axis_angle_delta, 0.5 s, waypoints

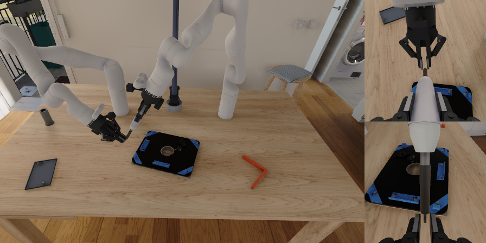R 408 -235 119, 6 74 -67, 100 -9 0, 13. L 417 -131 262, -4 -47 -88, -99 15 -3, 30. Camera 1072 28 783, -77 2 -64, 0 100 4

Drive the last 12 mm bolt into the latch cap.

right position: 0.9 -4.6 2.4; rotation: -0.18 0.72 -0.68 9.7
left position: -1.8 7.5 1.5; rotation: 1.00 -0.09 0.00 10.1; gripper: 0.0
